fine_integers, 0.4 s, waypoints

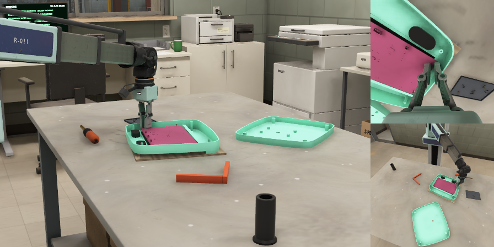R 662 453 44, 0 0 -100, -41 91 0, 8. Base. Camera 56 -1239 473, 40 89 -23, 91 -41 -1
66185,45316,4400,6620,-30709,1,797,0,0,0

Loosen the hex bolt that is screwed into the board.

66189,45322,4305,5996,-30820,13,0,1,11,4
